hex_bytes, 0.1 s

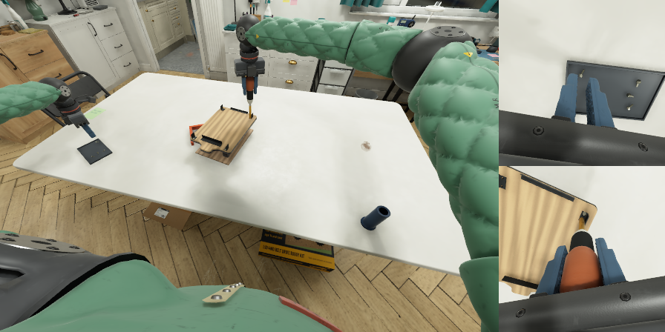R 4 377 736, 2 100 -2, 98 -2 20, 34. L -729 543 653, -1 100 0, 70 0 -71, 13. Camera 597, 0 76 65, 100 0 0

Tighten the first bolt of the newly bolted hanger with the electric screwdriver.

80280B80C800800800FFF800800800800800800E26
